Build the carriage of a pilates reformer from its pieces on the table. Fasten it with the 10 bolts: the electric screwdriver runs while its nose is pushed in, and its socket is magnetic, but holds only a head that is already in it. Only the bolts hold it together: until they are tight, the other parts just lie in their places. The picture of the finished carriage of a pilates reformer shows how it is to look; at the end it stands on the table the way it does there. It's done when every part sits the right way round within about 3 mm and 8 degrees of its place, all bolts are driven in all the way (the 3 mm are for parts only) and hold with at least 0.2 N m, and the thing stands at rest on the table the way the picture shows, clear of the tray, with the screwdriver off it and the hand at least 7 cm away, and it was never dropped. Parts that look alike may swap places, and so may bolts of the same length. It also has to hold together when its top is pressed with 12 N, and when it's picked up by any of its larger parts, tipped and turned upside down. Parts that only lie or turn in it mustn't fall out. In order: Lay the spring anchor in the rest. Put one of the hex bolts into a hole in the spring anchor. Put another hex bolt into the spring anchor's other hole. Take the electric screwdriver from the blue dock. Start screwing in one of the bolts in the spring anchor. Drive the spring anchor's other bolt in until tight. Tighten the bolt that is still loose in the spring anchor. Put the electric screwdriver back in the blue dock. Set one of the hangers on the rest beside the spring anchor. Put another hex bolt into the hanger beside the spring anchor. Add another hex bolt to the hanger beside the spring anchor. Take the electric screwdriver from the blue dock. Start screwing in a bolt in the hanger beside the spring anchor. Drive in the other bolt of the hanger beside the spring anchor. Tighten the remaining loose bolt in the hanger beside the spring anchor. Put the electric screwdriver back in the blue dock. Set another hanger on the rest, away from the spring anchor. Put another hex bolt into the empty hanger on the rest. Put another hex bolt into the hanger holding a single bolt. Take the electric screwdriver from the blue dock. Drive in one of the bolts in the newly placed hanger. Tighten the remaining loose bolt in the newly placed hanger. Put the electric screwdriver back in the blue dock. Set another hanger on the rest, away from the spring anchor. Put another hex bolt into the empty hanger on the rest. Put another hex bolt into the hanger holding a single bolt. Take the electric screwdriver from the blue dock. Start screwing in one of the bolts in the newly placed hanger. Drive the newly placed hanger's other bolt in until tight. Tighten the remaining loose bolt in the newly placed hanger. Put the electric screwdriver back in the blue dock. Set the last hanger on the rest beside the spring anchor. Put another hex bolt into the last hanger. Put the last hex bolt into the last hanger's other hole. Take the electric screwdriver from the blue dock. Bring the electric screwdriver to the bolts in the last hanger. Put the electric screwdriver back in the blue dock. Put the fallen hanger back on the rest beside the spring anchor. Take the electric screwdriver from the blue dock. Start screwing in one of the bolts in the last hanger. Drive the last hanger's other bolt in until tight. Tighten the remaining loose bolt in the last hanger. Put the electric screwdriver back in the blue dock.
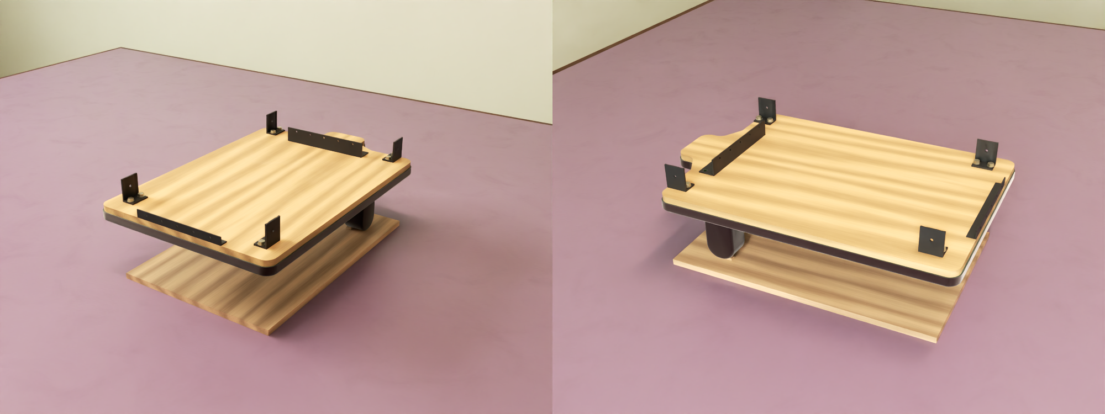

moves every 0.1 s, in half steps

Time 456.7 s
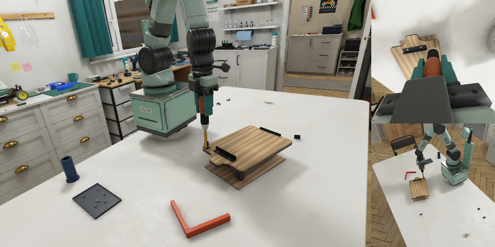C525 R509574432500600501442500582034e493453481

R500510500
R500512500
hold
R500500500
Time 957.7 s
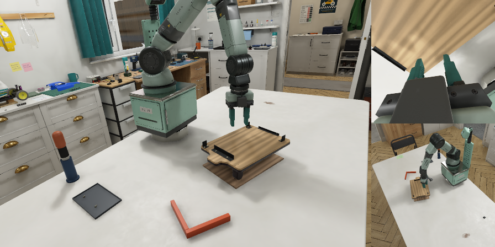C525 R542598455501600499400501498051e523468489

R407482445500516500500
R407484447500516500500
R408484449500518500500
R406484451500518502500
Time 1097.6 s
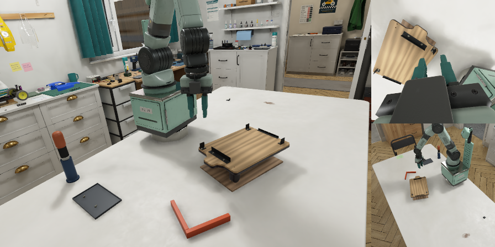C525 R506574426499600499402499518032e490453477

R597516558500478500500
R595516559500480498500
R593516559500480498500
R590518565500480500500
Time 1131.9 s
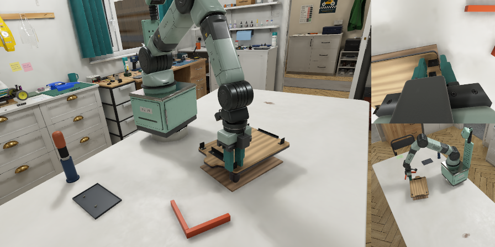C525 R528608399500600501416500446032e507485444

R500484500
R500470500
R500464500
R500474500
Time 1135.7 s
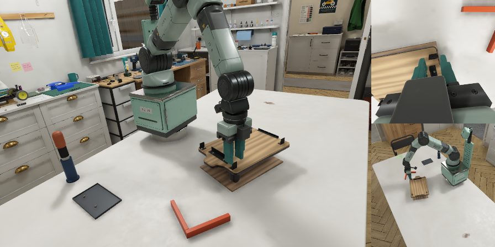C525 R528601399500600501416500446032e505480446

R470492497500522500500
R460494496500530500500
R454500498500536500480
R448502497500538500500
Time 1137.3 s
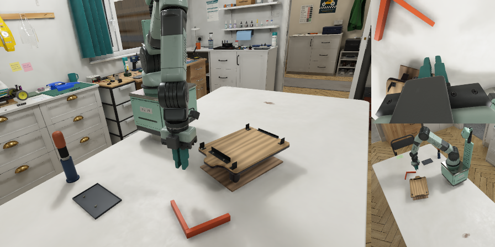C525 R486604399501600500412501547012e490476442

R450508501500538500500
R450508501500538500500
R449506503500538502500
R447508503498538504500
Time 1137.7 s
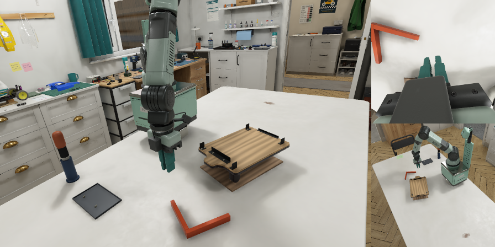C525 R475606400501600500428500570012e486477440

R449510503498538504500
R449508503495536506500
R450508501495536508500
R450508501495538508500
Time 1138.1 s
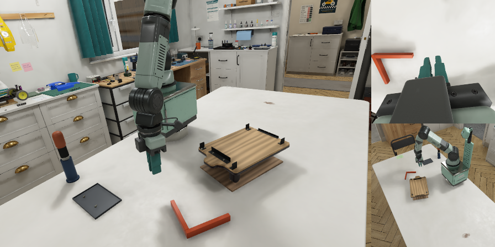C525 R464608400496600498450500587012e484478438

R453508504497538506500
R453508504497536508500
R453510504497536508500
R454510502497538508500
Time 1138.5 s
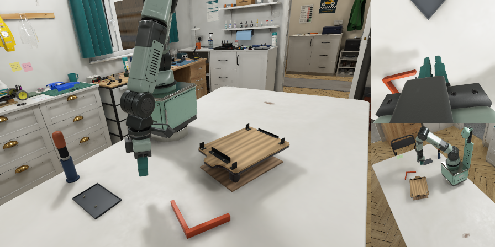C525 R455610401491600497475500597012e484481436

R452508501499538508500
R452508501499538508500
R451510503499536508500
R454510502499536510500
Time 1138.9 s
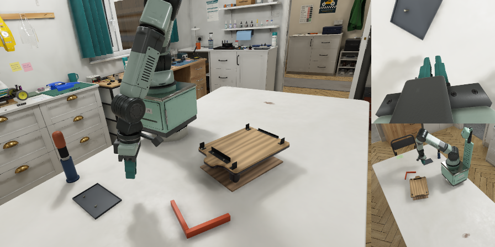C525 R444611402485599500503500600012e485485433

R454510502501538510500
R454510502501538508500
R453510504501538508500
R453510504503538508500
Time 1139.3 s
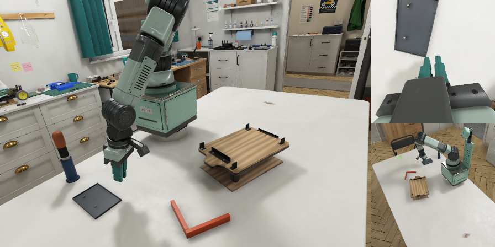C525 R436613402480598505527500596012e488493429

R456512502503536508500
R456512502503538506500
R458510502503538506500
R458510502503536506500
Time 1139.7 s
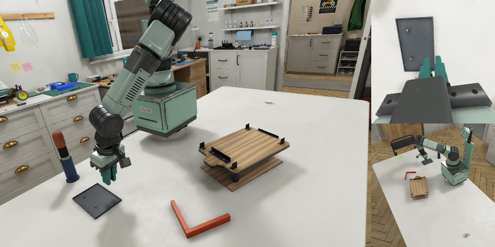C525 R425616403478596515555500583012e488502425

R458512502505536507500
R456514502505536507500
R454514502505538507500
R458514502505538507500
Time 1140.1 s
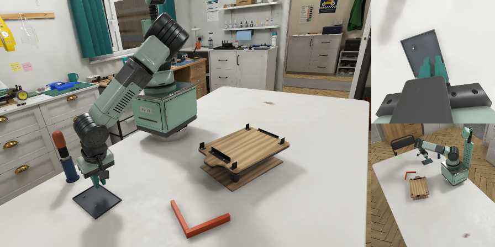C525 R416619403479595525576500566012e484512421

R456514502508538505500
R456514502508536505500
R458516502506536505500
R460516500506534503500
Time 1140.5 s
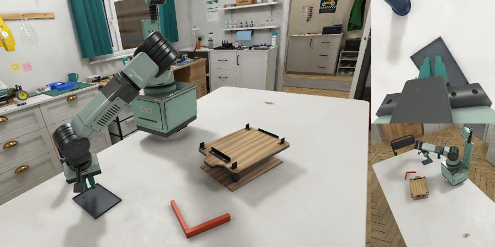C525 R407622404484592535590500543012e476522417

R464516499506530503500
R472516499504522502500
R484516500502514500500
R492508501502508500500
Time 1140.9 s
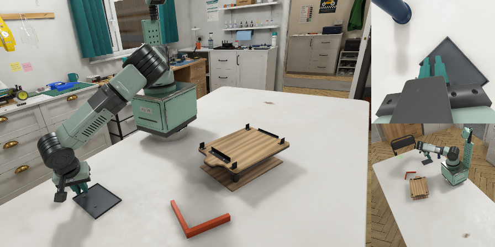C525 R401625404489591540596500526012e467529416

hold
hold
R500500498
hold
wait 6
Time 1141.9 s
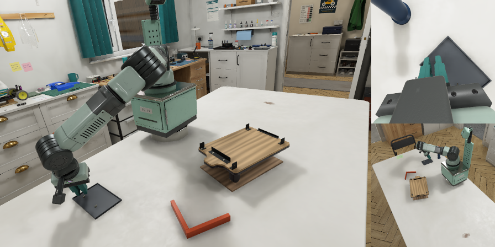C525 R401625404490591541597500525012e467530415

R500504500500496500500
R500508500500490500500
R502512500500490500500
R504512500
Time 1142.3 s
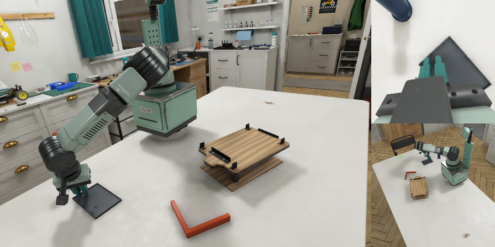C525 R401627404487591540595500530012e468530415

R502510502
R502508500
hold
R500502500500500500488
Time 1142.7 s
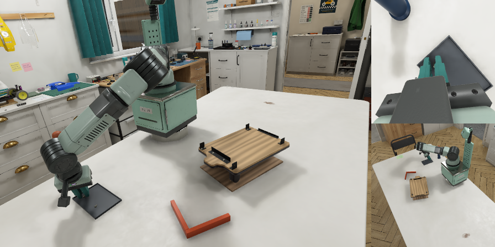C525 R401628404487591540595500530012e468531415

hold
hold
hold
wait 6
Re486480501
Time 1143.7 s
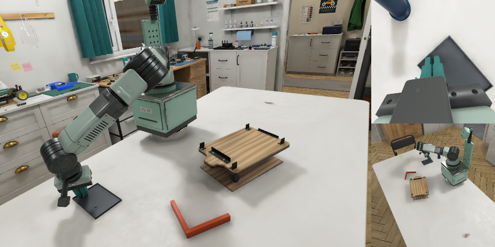C525 R401628404487591540595500530006e468531415

hold
hold
hold
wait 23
R504494500500498500500
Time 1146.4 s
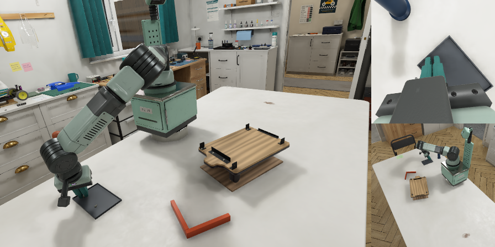C525 R401628404487591540595500530006e466529416

R516474506500492500500
R529454511500484500500
R546448519500474500500
R560452524500466500500
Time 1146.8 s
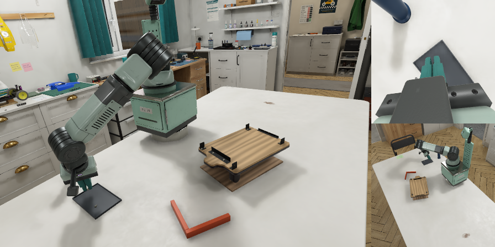C525 R407621406483591538591500541006e474520417

R566462526500462500500
R566468526502462500500
R566476528502462500500
R566480526500462500500
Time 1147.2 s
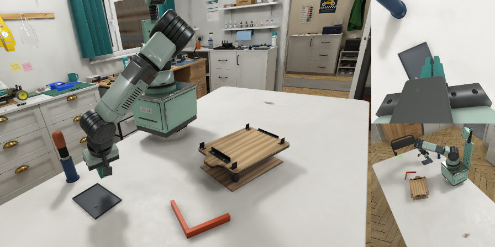C525 R419614411474591533579500561006e490507424

R566482524500462500500
R568482523502462500500
R568482525502464500500
R568482527500464500500
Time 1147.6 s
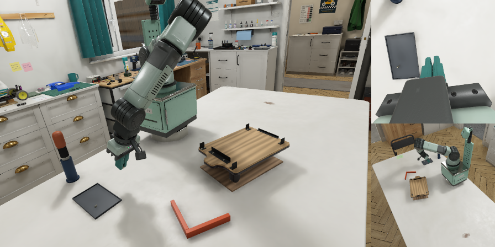C525 R435610417465591524556500583006e503498433

R566482524500464500500
R568484525500462500500
R570486525500462500500
R570486523500464500500
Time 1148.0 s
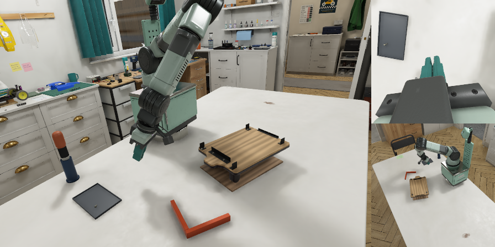C525 R448607421460591514534500594006e514490445

R570488523502464500500
R570490525502462500500
R568492525500462500500
R568492525500464500500
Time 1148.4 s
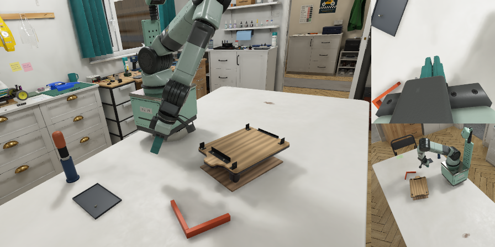C525 R462604426458591504508500600006e522484459

R570490525500464500500
R570490525500462500500
R570492523500462498500
R570494523500464498500
